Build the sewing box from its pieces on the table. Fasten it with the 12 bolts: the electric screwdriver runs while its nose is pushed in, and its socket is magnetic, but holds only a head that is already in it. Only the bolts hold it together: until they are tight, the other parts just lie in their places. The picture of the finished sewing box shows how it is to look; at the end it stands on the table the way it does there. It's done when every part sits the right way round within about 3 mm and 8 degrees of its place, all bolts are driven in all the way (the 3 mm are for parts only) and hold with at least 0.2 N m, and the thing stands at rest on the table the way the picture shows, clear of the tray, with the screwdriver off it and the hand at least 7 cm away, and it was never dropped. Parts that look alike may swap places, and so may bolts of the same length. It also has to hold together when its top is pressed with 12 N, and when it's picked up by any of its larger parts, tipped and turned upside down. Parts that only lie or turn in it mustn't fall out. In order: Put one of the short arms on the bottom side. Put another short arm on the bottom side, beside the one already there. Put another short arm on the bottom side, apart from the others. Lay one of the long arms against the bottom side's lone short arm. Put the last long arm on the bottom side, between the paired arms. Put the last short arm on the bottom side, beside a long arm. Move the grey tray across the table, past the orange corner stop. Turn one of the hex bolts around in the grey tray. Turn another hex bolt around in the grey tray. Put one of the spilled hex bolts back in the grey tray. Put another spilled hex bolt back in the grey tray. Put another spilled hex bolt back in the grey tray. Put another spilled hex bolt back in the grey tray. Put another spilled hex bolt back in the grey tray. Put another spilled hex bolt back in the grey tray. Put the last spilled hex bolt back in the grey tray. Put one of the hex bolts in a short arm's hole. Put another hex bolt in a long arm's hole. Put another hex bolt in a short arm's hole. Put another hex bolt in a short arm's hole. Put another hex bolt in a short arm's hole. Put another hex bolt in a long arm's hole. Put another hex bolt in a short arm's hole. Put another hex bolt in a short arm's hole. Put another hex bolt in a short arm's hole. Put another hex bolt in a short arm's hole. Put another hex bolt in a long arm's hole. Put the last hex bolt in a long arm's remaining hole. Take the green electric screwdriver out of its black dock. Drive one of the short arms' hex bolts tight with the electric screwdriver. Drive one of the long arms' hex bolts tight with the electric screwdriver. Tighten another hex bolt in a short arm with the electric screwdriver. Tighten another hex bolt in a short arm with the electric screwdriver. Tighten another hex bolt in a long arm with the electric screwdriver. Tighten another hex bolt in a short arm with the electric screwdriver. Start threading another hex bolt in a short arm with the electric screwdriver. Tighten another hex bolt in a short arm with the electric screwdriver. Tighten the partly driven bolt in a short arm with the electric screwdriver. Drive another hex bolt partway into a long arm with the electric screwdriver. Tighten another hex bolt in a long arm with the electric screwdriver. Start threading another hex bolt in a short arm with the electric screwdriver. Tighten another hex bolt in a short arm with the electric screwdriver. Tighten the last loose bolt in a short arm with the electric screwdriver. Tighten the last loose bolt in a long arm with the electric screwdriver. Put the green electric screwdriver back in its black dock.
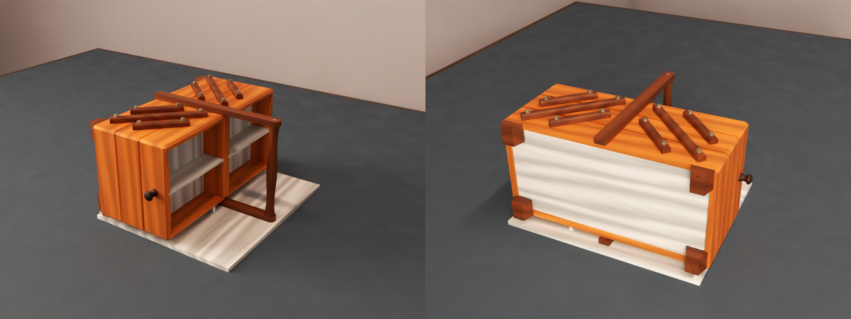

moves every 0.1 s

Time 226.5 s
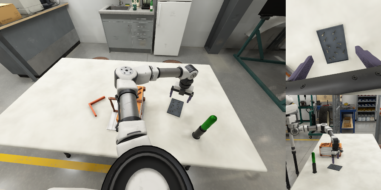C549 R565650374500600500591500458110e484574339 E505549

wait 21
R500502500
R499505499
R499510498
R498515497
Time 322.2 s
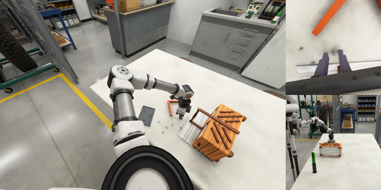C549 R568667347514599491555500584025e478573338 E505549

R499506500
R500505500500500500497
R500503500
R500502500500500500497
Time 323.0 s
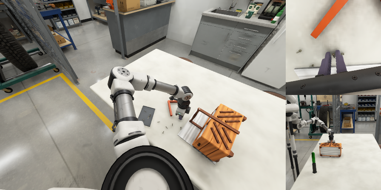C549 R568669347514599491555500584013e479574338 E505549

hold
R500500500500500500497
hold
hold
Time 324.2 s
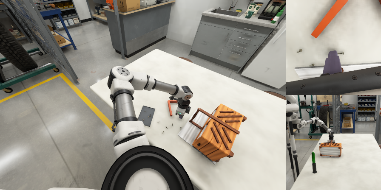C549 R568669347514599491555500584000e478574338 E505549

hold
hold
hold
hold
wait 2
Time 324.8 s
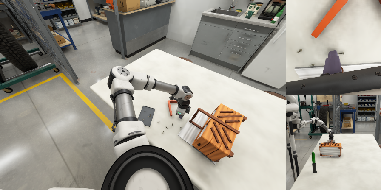C549 R568669347514599491555500584000e478574338 E505549

hold
hold
hold
hold
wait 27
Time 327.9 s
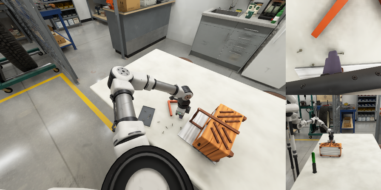C549 R568669347514599491555500584000e478574338 E505549

hold
R500501500500500500530
R500499500
R500497500
R501496501
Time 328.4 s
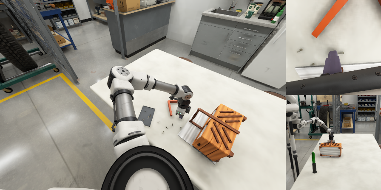C549 R568668347514599491555500584003e478574338 E505549

R500496501500502499500
R500495502500504499500
R501494504499506499500
R502493506499506498500
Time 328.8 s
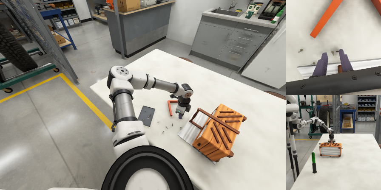C549 R568666348515598490559500581030e478573338 E505549

R501494506498506498500
R500496504499505499500
R501497503
R501498501500502500500
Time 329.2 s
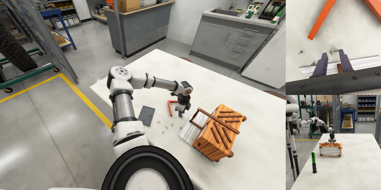C549 R569664350516598487564500577030e478574337 E505549

hold
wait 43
R500500500500500500496
R501499500499501499500
R501499500499503499500
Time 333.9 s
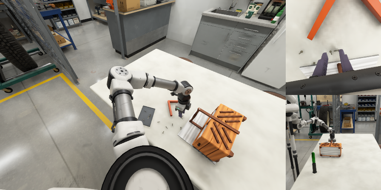C549 R569664350516598486565500576030e478574337 E505549

R501499500499506499500
R502499499499509499496
R503499499498513498500
R502499500498516498496
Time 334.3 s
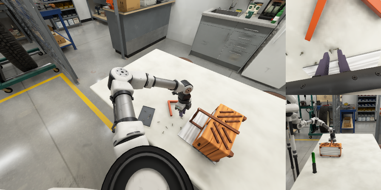C549 R570663350516597483574500567022e478576338 E505549

R502500500497518498500
R502500500497518498497
R503500499496519498500
R502500500496519498500
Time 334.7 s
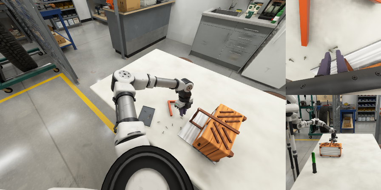C549 R570663350513596474589500545015e481579338 E505549

R502500500496518498500
R502501500497518499500
R502501499497519499500
R501501500496519499500
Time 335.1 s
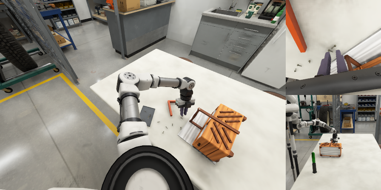C549 R571663350507594467598500520015e486582340 E505549

R501502500496518500500
R501502500496518500500
R502502500496519500500
R501502501497518500500
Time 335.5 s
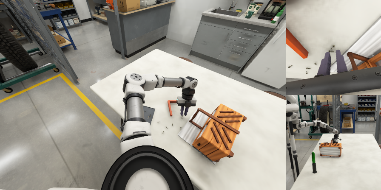C549 R572664350498592460600499493015e493584340 E505549

R501503501497517501500
R500503501497517501500
R500503500497515501500
R500503500498511501500
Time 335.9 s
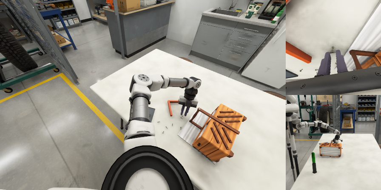C549 R572665350487590458595499470015e500585341 E505549

R500503500498508501500
R500504501499505500500
R501506501
R501508500500501500500
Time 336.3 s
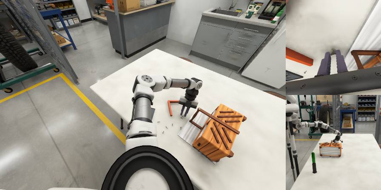C549 R572667350484589458593499462015e503587341 E505549

R500508500
R499506500
hold
R500501500
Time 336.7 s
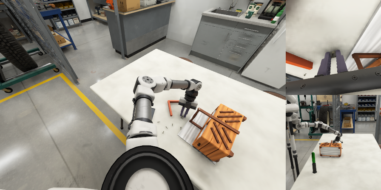C549 R572669350483589458592499462015e504588341 E505549

R500501500500500500496
hold
hold
hold
R501501500500500500497
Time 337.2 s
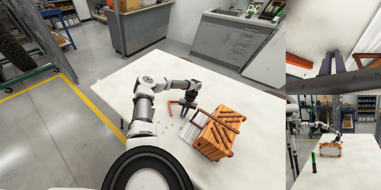C549 R572669350483589458592500462011e504588341 E505549

hold
R500501500500500500497
hold
hold
R500501500500500500506
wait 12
R500498500
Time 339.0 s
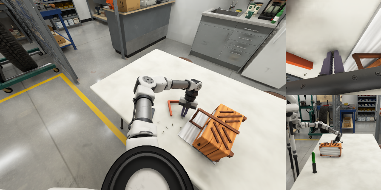C549 R572669350483589458592500462006e504588341 E505549

R500495500
R500491500
R500487500500499500500
R498482500500498500500
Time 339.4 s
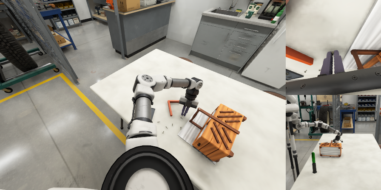C549 R572665350483589458593500463006e503586341 E505549

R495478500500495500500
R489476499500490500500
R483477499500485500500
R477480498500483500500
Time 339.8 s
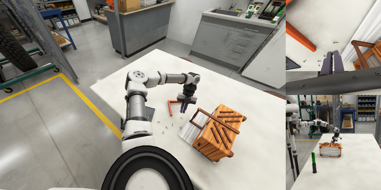C549 R567656350490589456598500478006e495580341 E505549

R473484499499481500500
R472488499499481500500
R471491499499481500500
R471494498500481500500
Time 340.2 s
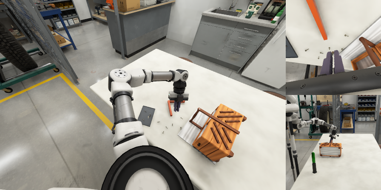C549 R556651349501589454600500501006e477577337 E505549

R470497499500481500500
R469499499500481500506e459500482
R469500500500481500500
R469500499500481500500
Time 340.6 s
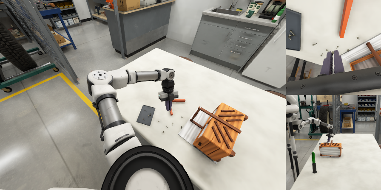C549 R544648349513589457596500529006e460573330 E505549

R469499499500481500500
R468503499500481500500
R468504500499481500500
R469505500499481500500
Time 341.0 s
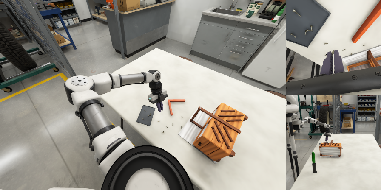C549 R529649349526589462582500557006e446572320 E505549

R469505499500480500500
R470507499500481500500
R470509500500481500500
R471511500500481500500e476505472
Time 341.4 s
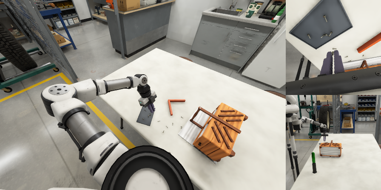C549 R517652349535589471563500577006e434571309 E505549

R471512500500481500500
R473514500500483500500
R474517499500485500500
R479516500500489500500
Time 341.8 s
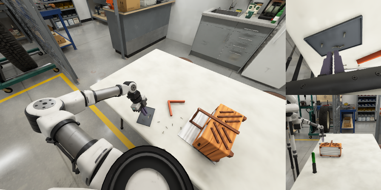C549 R506661348541589480543500590006e426576298 E505549

R484516501500493500500
R491514501
R496511500
R499509500
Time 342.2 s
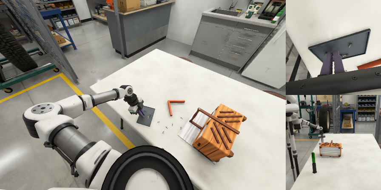C549 R502666348542589482540500592006e424578295 E505549

R500508501
R500507500
R500505500500500501514
R500503500500500501506
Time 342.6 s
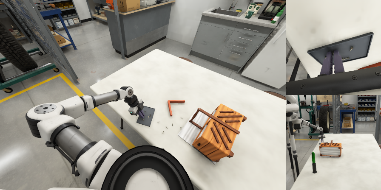C549 R502668349542589482540500592006e425580295 E505549

hold
hold
hold
hold
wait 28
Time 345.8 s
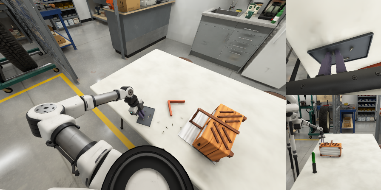C549 R502669349541589482540500592012e425580296 E505549

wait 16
R500499500
R501497500
R501494500500500500508
R501490500
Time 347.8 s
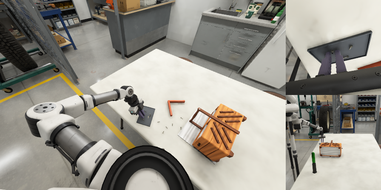C549 R503667349541589482540500592014e425579296 E505549

R502486499
R507483497500502499500
R514482495500504499500
R524483493499508499500
